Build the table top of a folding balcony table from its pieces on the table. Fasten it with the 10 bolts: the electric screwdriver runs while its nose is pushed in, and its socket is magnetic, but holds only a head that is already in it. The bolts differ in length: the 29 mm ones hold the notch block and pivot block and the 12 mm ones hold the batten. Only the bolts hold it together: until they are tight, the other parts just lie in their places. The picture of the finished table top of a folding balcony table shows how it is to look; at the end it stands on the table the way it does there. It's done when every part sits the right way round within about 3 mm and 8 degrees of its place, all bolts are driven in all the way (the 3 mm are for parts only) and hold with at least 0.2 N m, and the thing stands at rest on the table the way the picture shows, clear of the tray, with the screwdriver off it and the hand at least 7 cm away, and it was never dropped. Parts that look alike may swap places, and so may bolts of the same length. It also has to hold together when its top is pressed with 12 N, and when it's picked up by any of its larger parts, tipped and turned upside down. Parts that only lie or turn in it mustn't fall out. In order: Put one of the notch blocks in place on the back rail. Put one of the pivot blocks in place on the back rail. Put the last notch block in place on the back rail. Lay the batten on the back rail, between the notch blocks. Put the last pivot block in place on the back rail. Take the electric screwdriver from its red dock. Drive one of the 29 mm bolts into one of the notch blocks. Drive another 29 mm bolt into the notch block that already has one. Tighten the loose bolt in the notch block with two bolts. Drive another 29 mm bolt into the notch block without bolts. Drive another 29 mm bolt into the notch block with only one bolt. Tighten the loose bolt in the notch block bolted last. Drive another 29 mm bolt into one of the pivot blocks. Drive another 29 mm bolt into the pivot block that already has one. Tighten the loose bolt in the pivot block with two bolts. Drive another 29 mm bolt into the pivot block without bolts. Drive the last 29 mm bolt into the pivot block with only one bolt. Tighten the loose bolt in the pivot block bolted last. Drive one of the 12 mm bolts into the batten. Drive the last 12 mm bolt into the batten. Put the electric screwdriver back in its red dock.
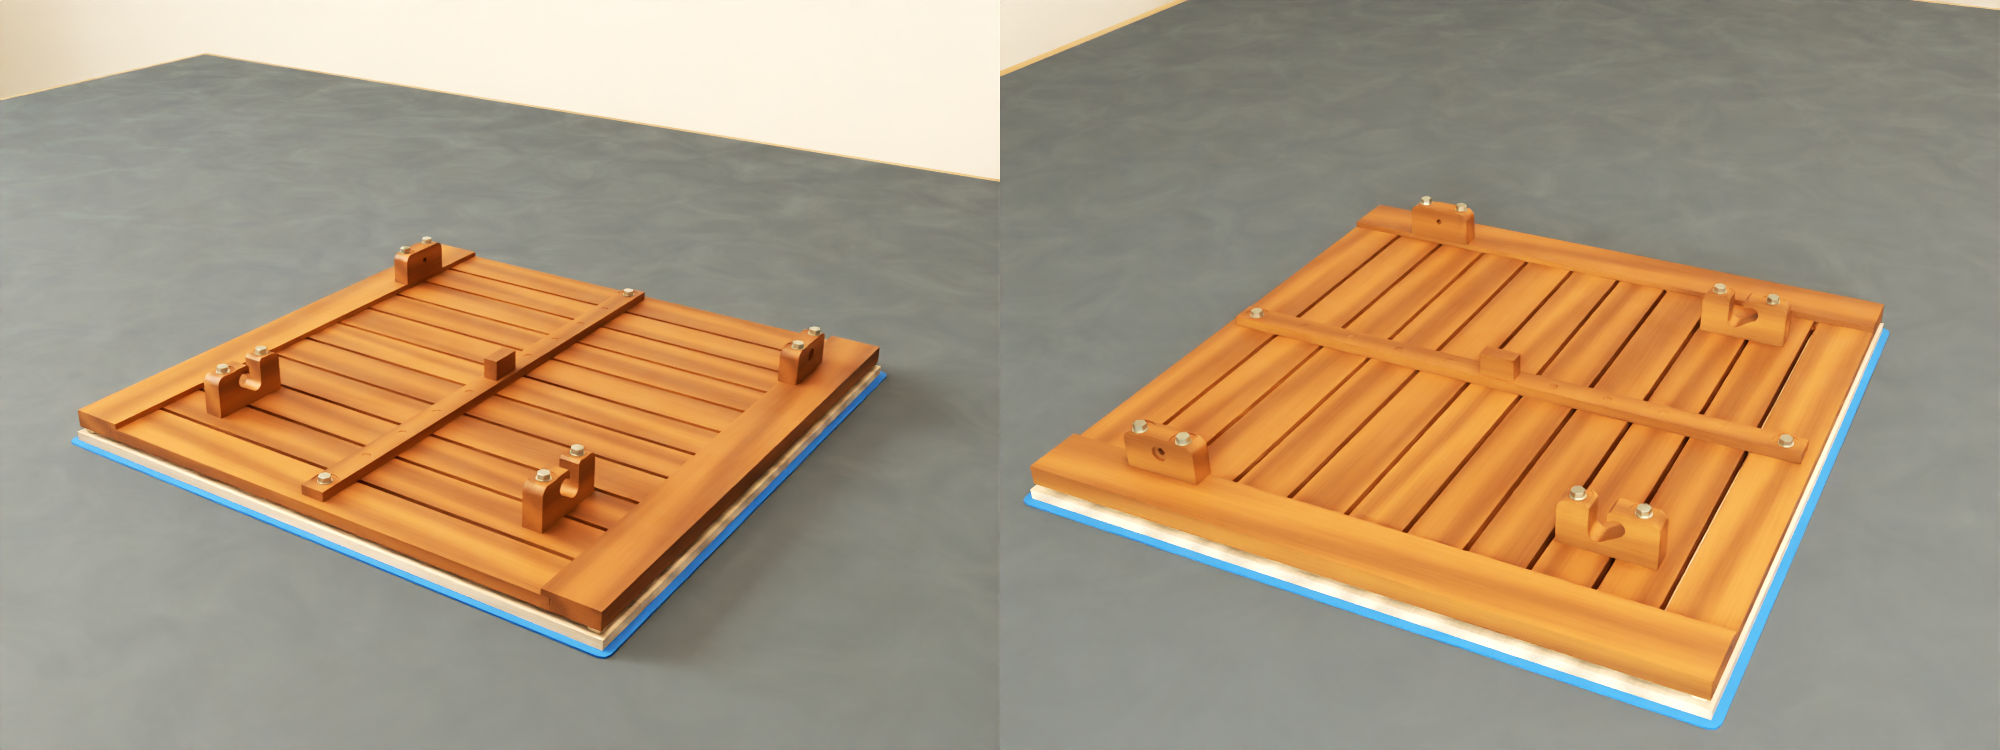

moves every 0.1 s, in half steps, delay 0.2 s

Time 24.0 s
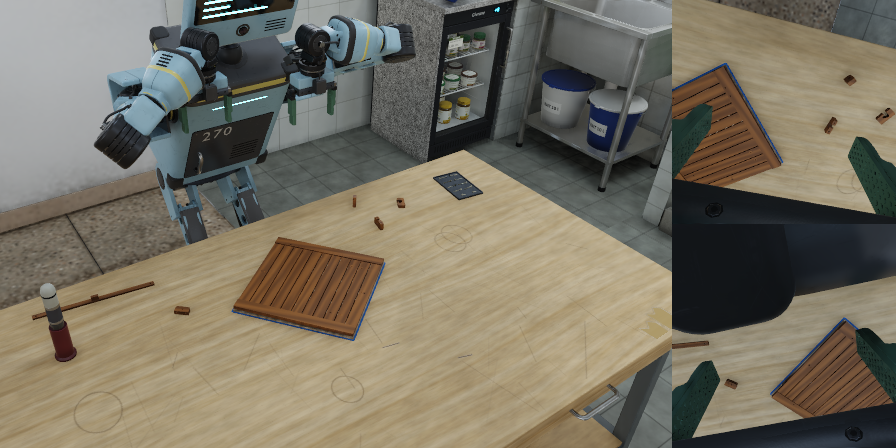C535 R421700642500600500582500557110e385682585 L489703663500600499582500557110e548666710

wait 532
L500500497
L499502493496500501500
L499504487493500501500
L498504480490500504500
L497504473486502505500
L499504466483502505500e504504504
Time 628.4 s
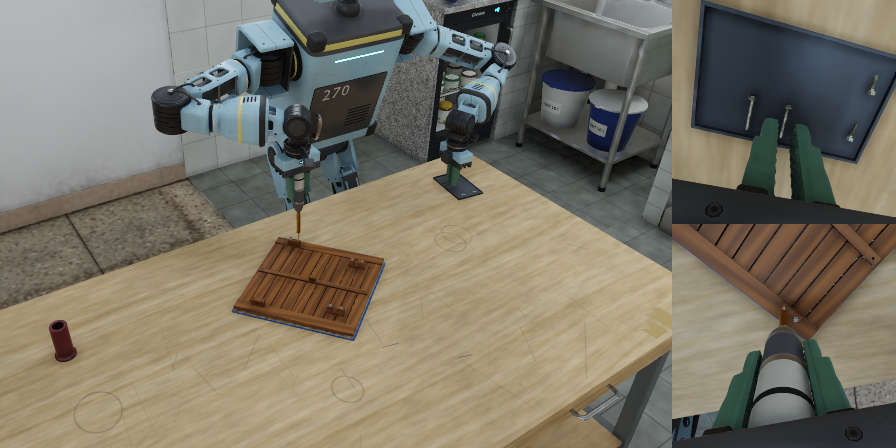C535 R481742625501600499418500443031e404683630 L601783715500600500547500412012e639703777

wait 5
R499496501
hold
hold
R500500500
R500502500
R500504500
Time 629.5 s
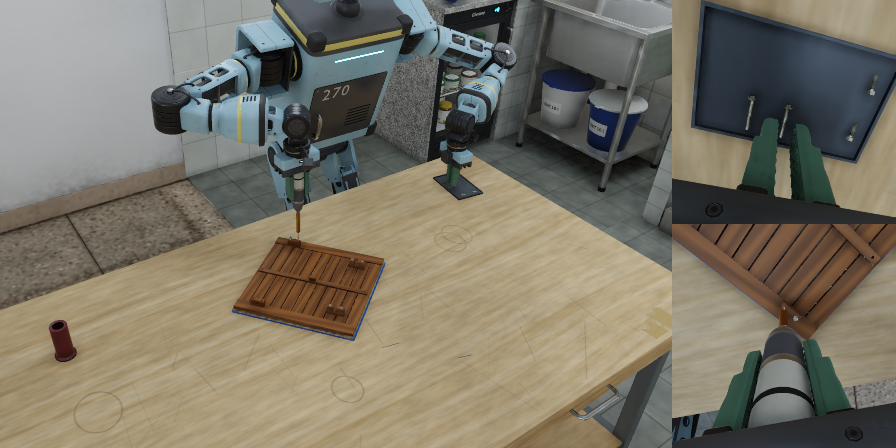C535 R481742625501600499418500443031e403683630 L601783715500600500547500412012e639703777

R501506499
R500506500
R500506500
R500508500
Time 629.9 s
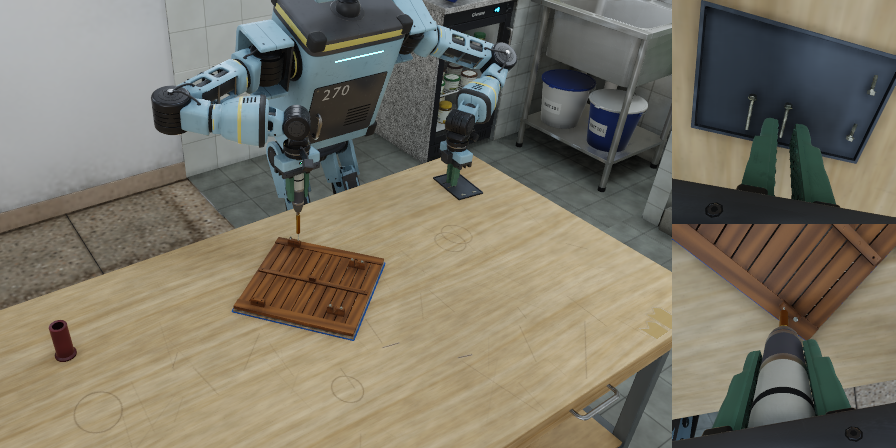C535 R481743625501600499418500443031e404683630 L601783715500600500547500412012e639703777

R501510501
R503510503
R501510501
R500506500
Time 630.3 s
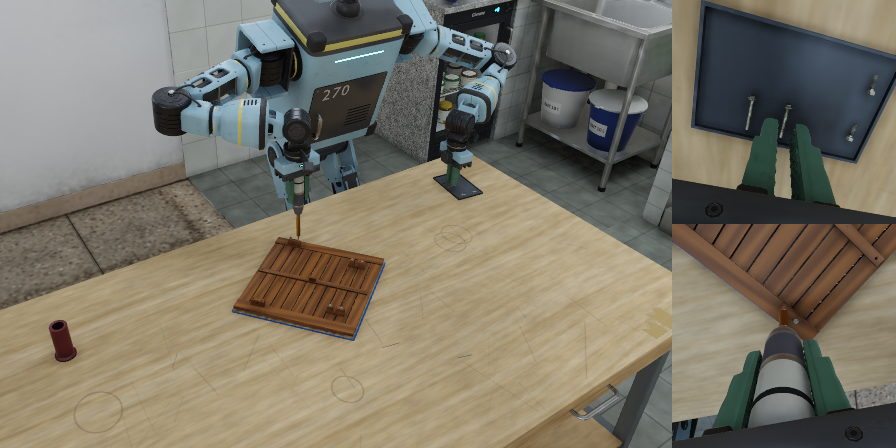C535 R481745625501600499418500443031e404684630 L601783715500600500547500412012e639703777

R499504499499500499500
R499504499
R499504501
R501504501
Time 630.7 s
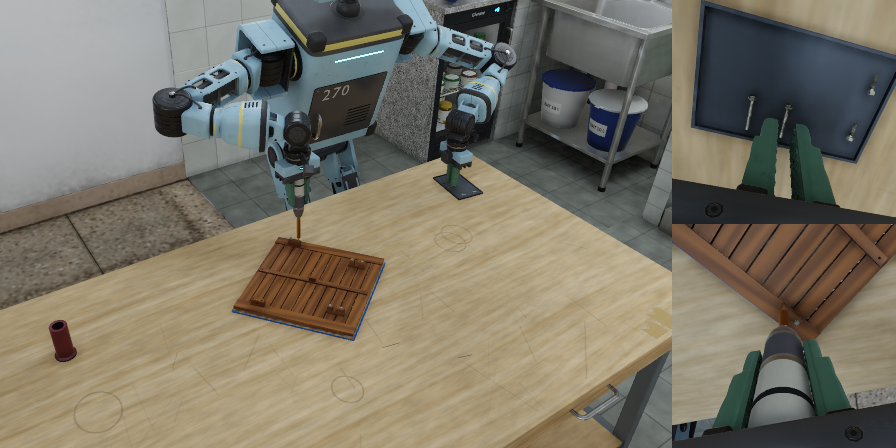C535 R481747625501600499418500443031e404685630 L601783715500600500547500412012e639703777

R500498500
R500498500
hold
hold
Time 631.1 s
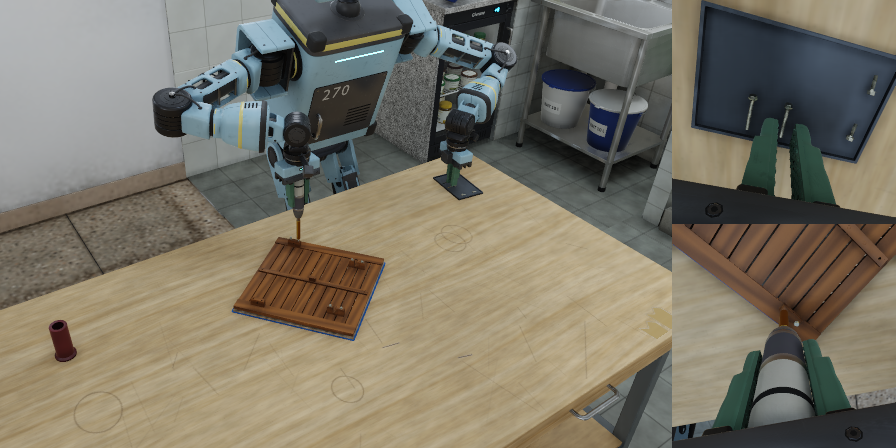C535 R481747625501600499418500443031e404685630 L601783715500600500547500412012e639703777

hold
hold
hold
hold
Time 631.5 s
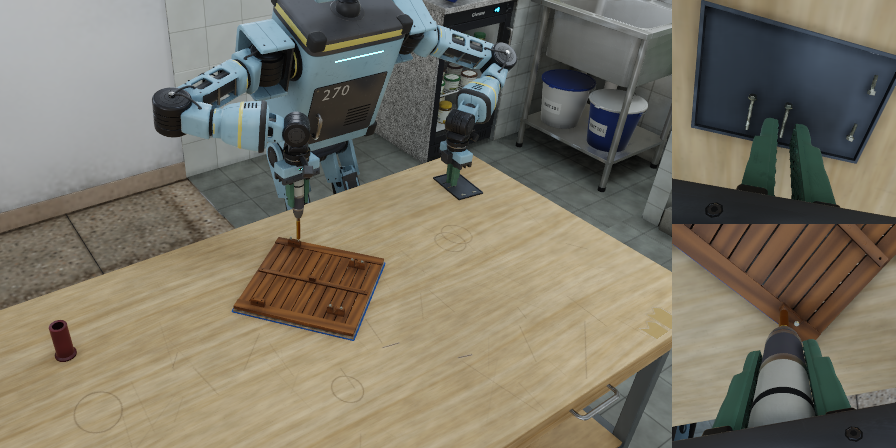C535 R481747625501600499418500443031e404685630 L601783715500600500547500412012e639703777

hold
hold
hold
hold
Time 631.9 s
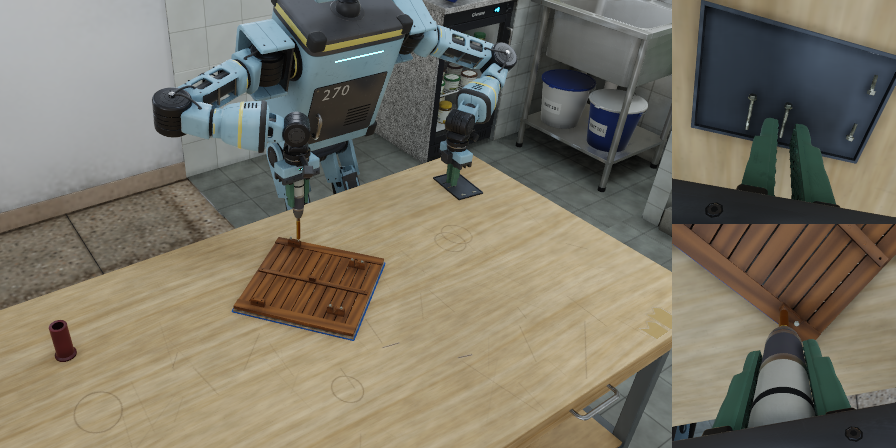C535 R481747625501600499418500443031e404685630 L601783715500600500547500412012e639703777

hold
hold
hold
hold
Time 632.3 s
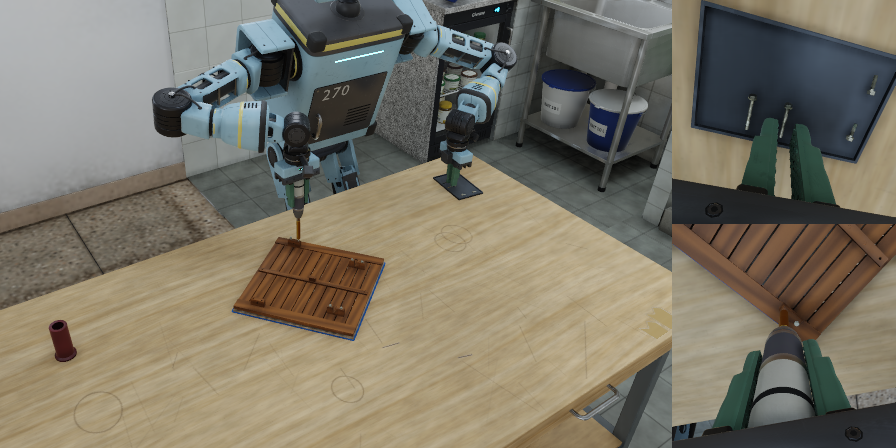C535 R481747625501600499418500443031e404685630 L601783715500600500547500412012e639703777

hold
hold
hold
R503500500
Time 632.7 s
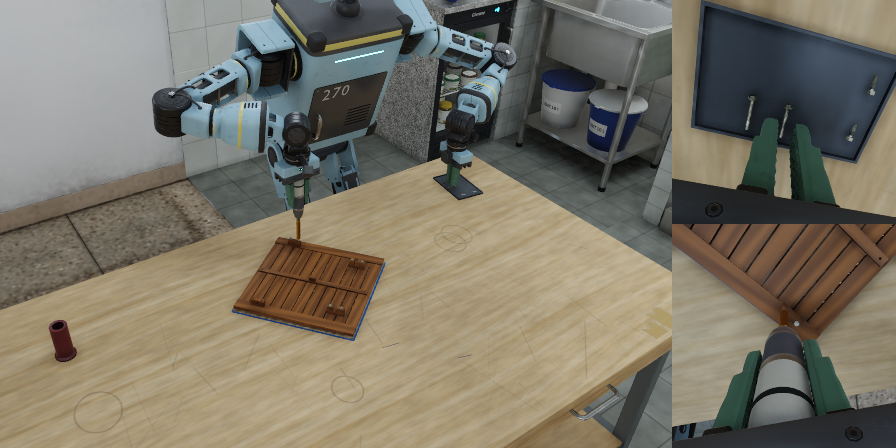C535 R481747625501600499418500443031e404685630 L601783715500600500547500412012e639703777

hold
hold
R501500501
hold
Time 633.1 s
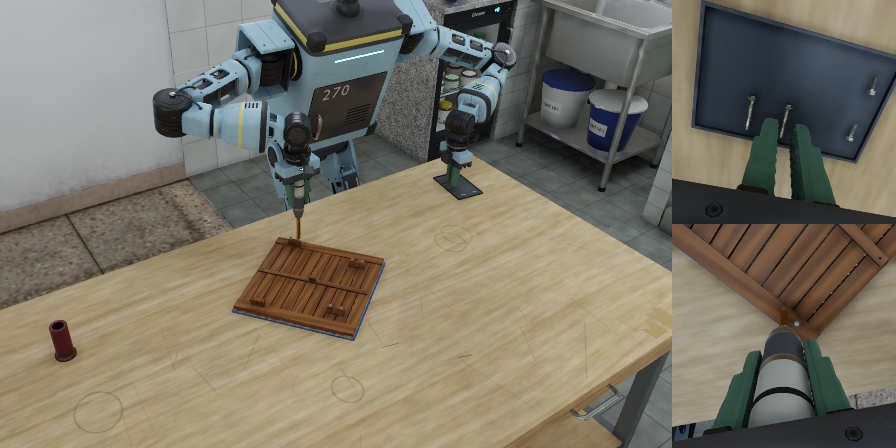C535 R481747625501600499418500443031e404685630 L601783715500600500547500412012e639703777

R500500503
R499500501
R497500500
hold
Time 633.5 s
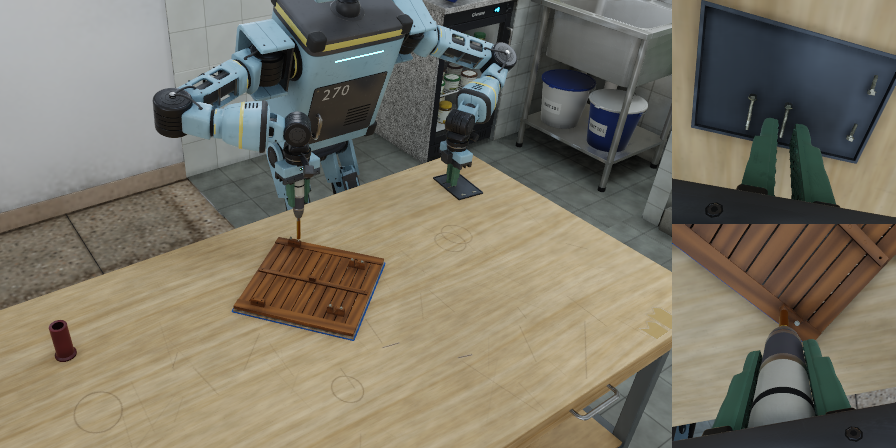C535 R481747626501600499418500443031e404685630 L601783715500600500547500412012e639703777

R499500499
R500500497
R502500496
R503500497
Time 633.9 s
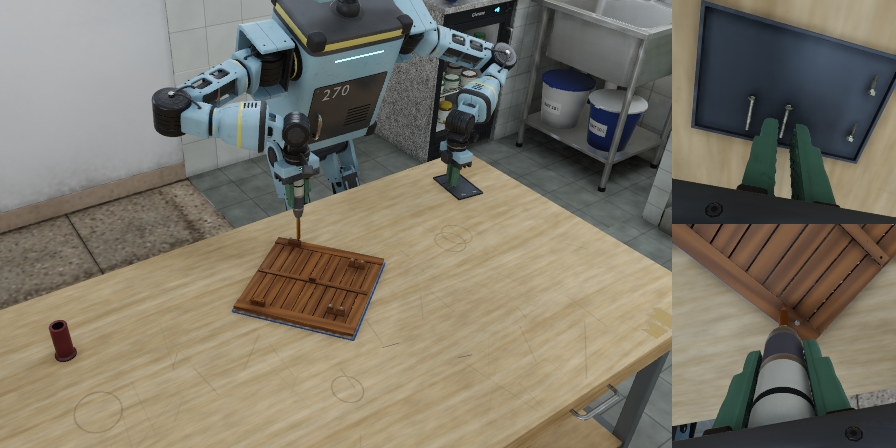C535 R481747626501600499418501443031e403685630 L601783715500600500547500412012e639703777

R503500500
R504500502
R503498503
R501500504
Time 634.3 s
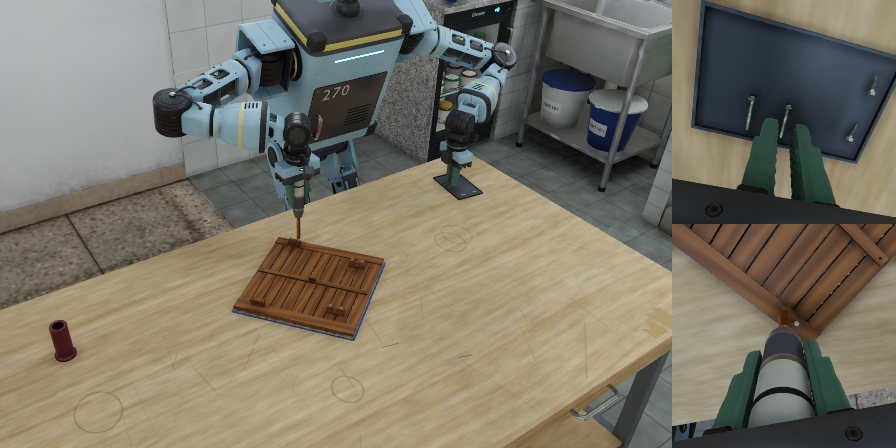C535 R481747625501600499418500443031e404685630 L601783715500600500547500412012e639703777

R499500501
R496498501
R497498500
R497500497
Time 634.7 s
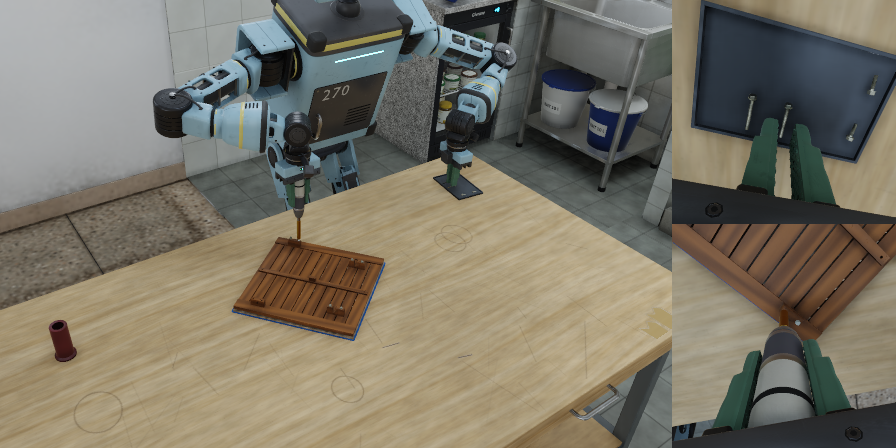C535 R481748626501600499418500443031e404685630 L601783715500600500547500412012e639703777

R500500497
R501500499
R503500500
hold
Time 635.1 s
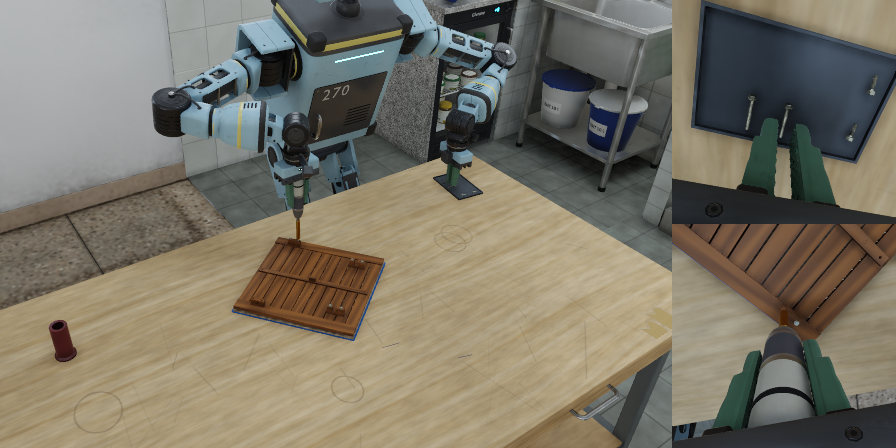C535 R481748626501600499418500443031e404685630 L601783715500600500547500412012e639703777

hold
hold
Re498562513
hold
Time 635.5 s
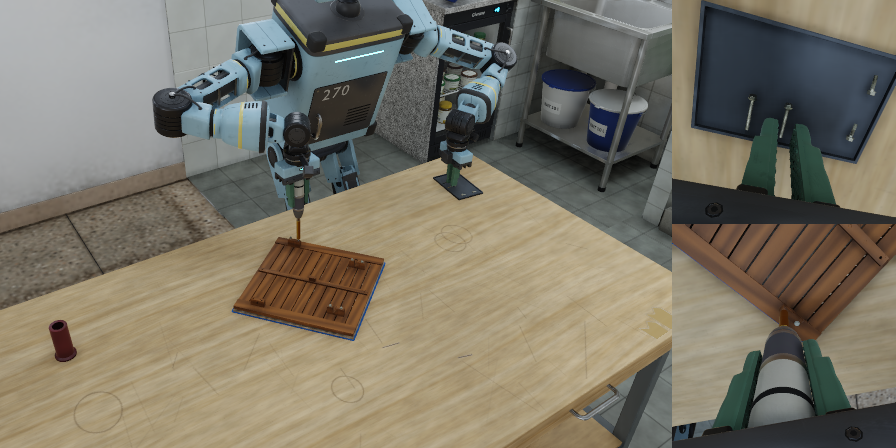C535 R481748626501600499418500443031e404685630 L601783715500600500547500412012e639703777

hold
hold
R500502500
R500502500
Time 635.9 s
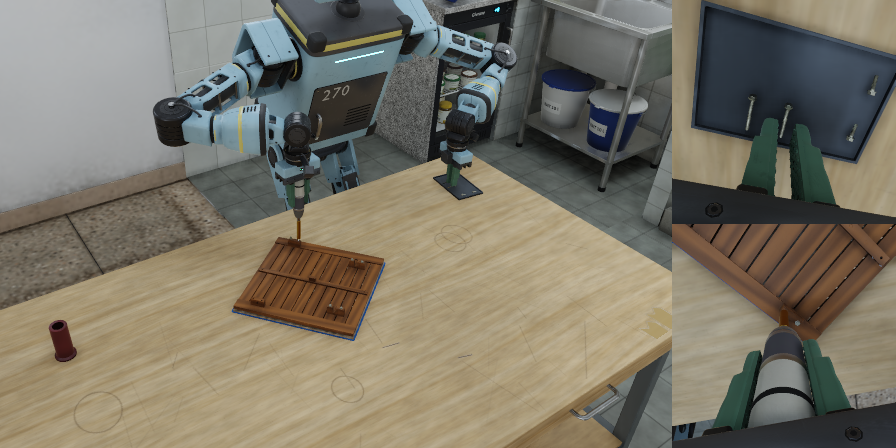C535 R481748626501600499418500443031e403693632 L601783715500600500547500412012e639703777

R499506499
R497510500
hold
hold
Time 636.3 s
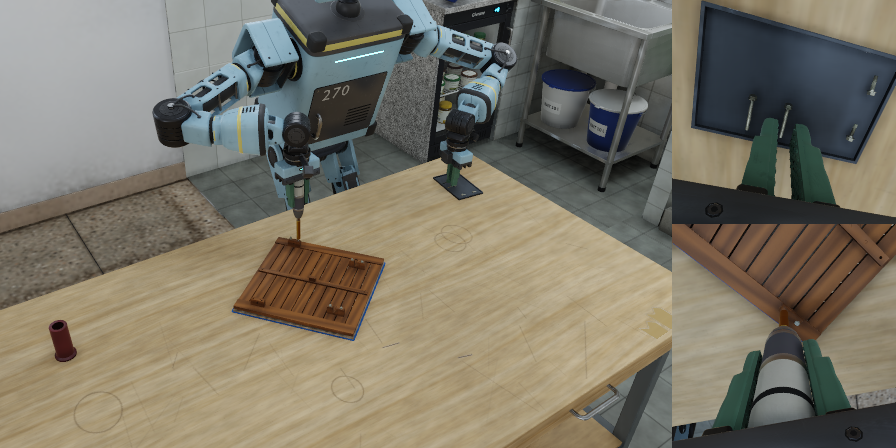C535 R481748626501600499418500443031e403693632 L601783715500600500547500412012e639703777

R500506500
hold
hold
hold
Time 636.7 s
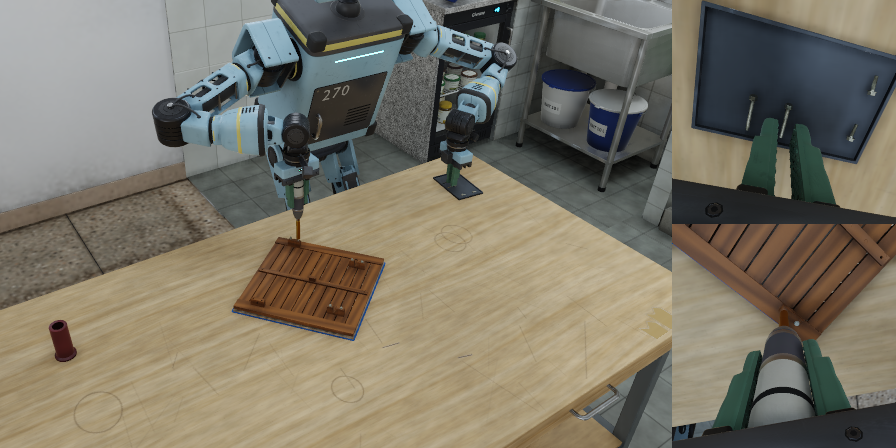C535 R481748626501600499418500443031e403693632 L601783715500600500547500412012e639703777

hold
R499508499
hold
hold
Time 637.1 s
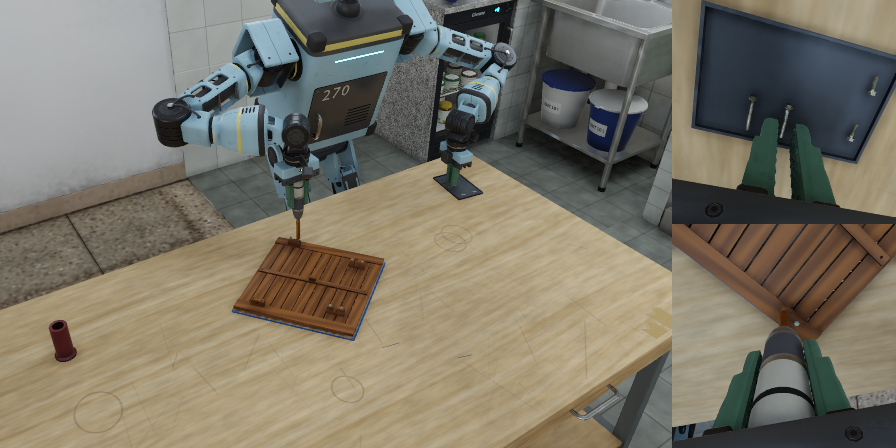C535 R481748626501600499418500443031e403693632 L601783715500600500547500412012e639703777

hold
hold
hold
hold
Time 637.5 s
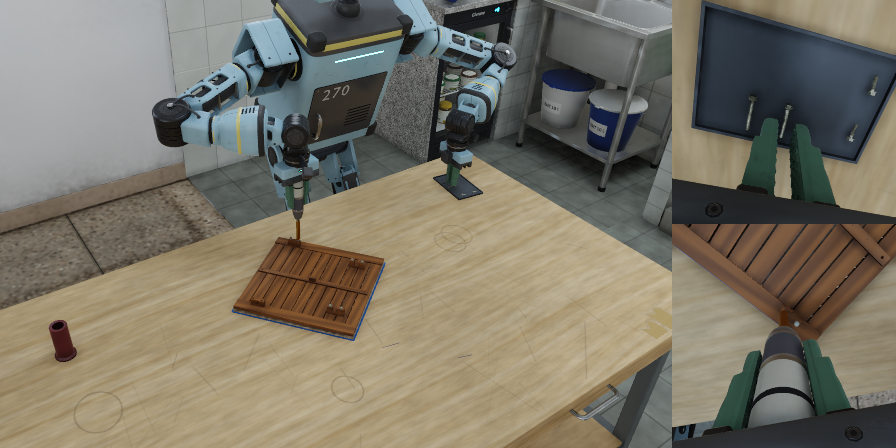C535 R481749626501600499418501443031e403693632 L601783715500600500547500412012e639703777

hold
hold
hold
hold
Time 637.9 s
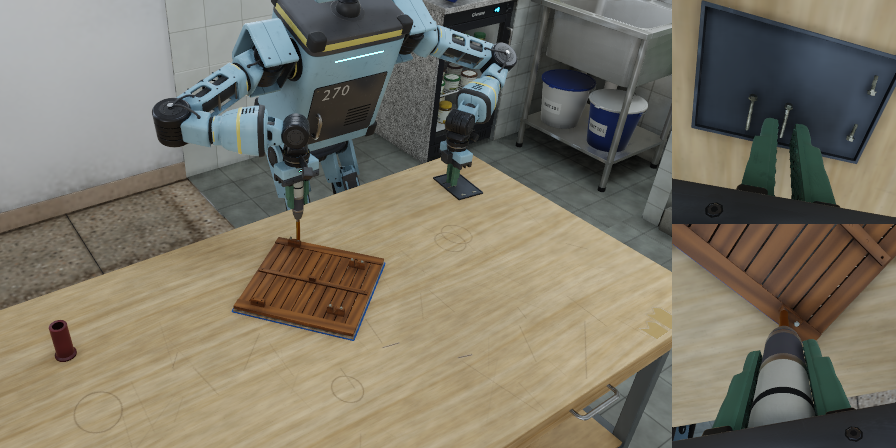C535 R481749626501600499418501443031e403693632 L601783715500600500547500412012e639703777

R500506500
R500508500
hold
hold
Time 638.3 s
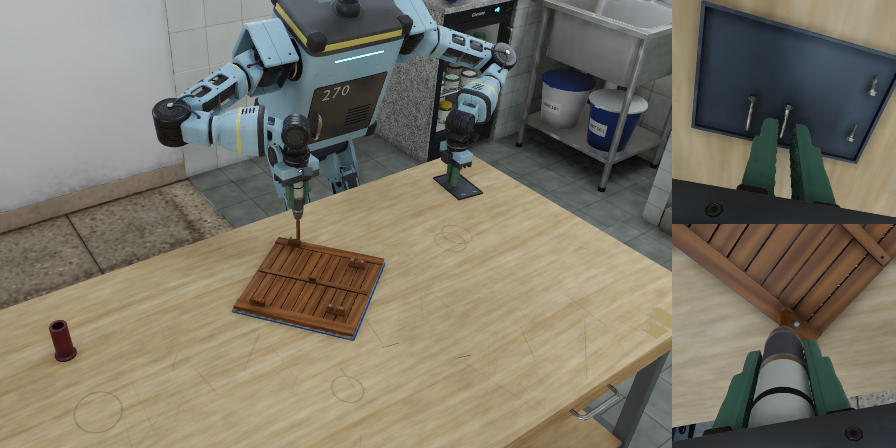C535 R481749626501600499418500443031e403693632 L601783715500600500547500412012e639703777

R499506501
hold
R499508501
hold
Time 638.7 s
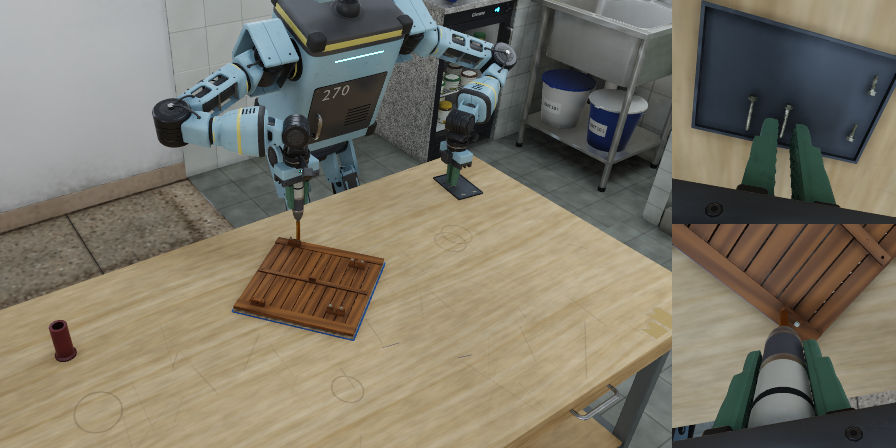C535 R481749626501600499418500443031e403693632 L601783715500600500547500412012e639703777

hold
hold
hold
R501506501
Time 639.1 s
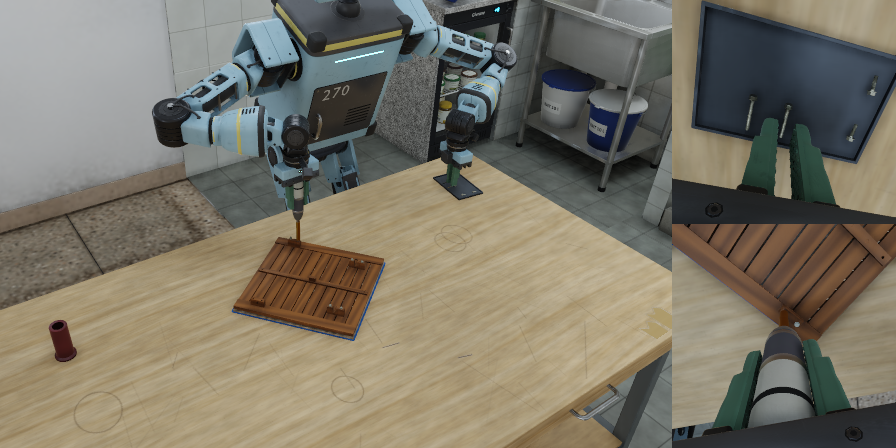C535 R481749626501600498418500443031e403693632 L601783715500600500547500412012e639703777

hold
hold
hold
R500508503
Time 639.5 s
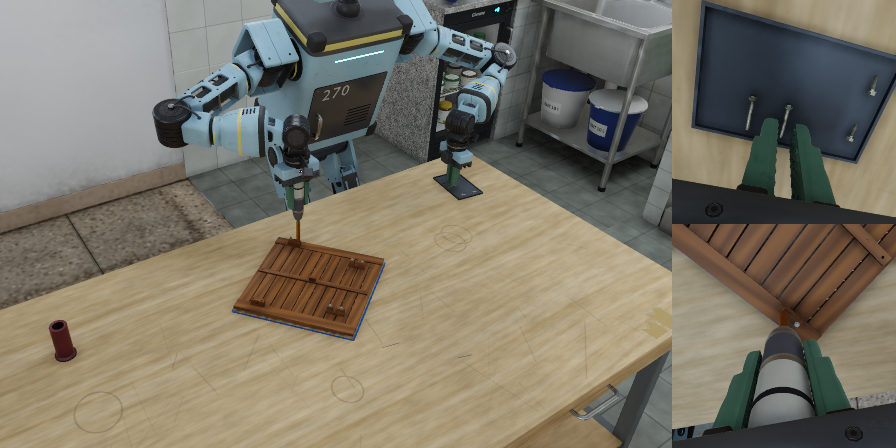C535 R481749626501600498418500443031e403693632 L601783715500600500547500412012e639703777

hold
hold
R500506500
hold
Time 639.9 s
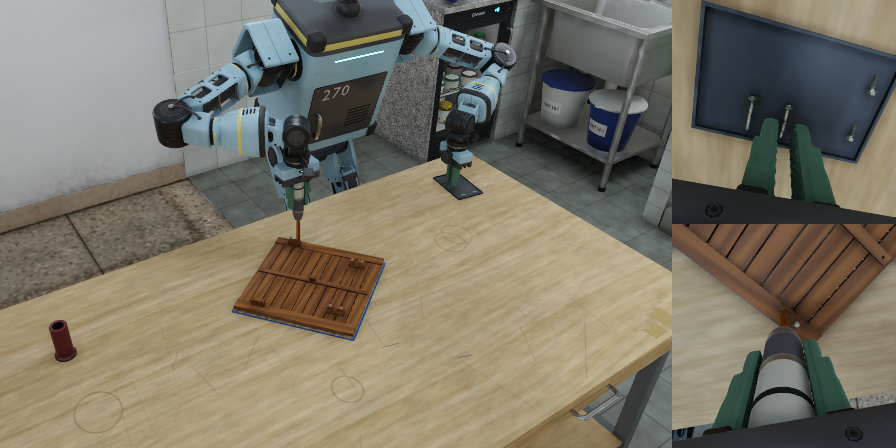C535 R481750626501600498418500443031e403693632 L601783715500600500547500412012e639703777

hold
hold
hold
hold
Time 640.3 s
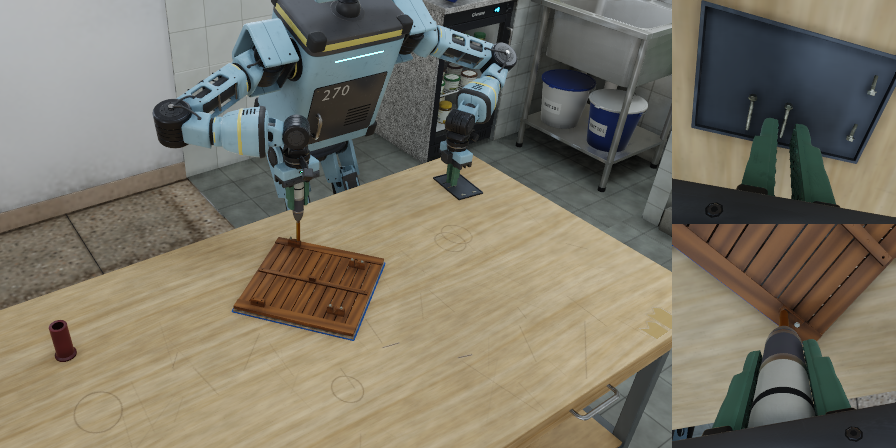C535 R481750626501600498418500443031e403693632 L601783715500600500547500412012e639703777

hold
hold
hold
hold
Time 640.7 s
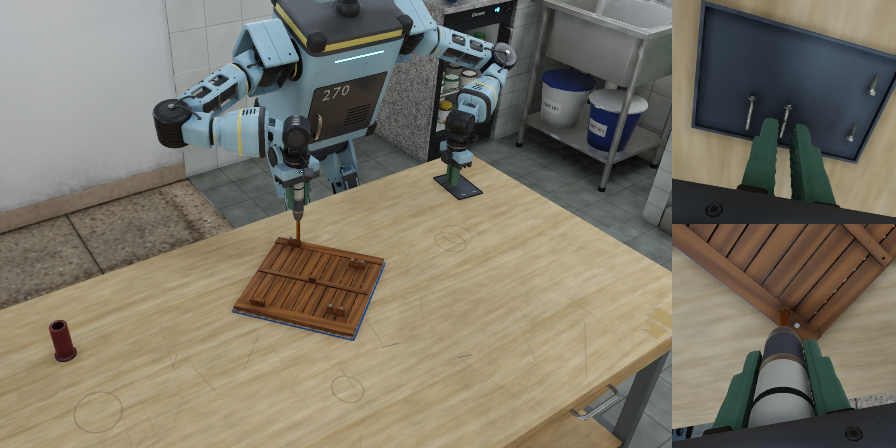C535 R481750626501600498418500443031e403693632 L601783715500600500547500412012e639703777

hold
hold
hold
hold
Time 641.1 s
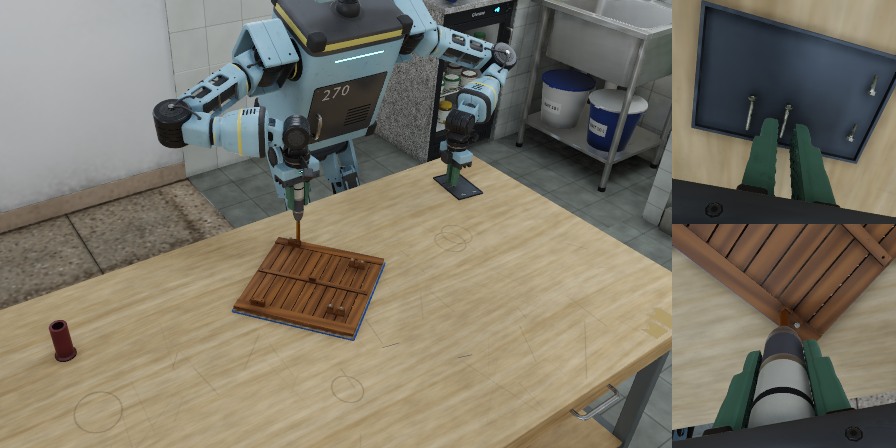C535 R481750626501600498418500443031e403693632 L601783715500600500547500412012e639703777

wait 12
L501504501
L504506502
L505506503
L503506503
L501506501
L500506500
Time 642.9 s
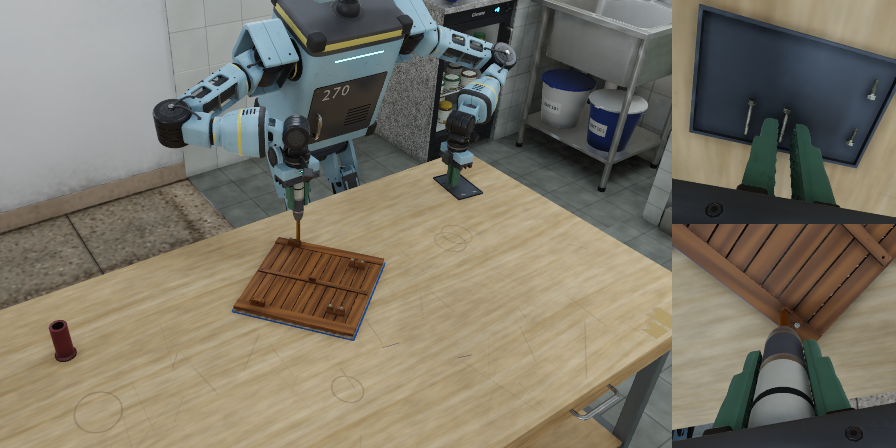C535 R481750626501600498418500443031e403693632 L602784715500600500547500412012e639703778

L499506499
L499506499
hold
L501504499
